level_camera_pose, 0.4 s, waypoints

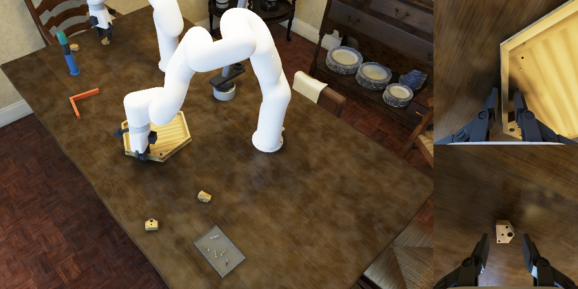R -588 1030 1615, 0 100 0, 89 0 -46, 54. L -279 1051 837, -5 100 -1, 24 2 97, 26. Camera 1084, 0 77 64, 100 0 0
R353758654500600500589500454054 L430763459495600499524502597026

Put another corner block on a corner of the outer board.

R353764654500600500589500454054 L431763459495600499524502597026
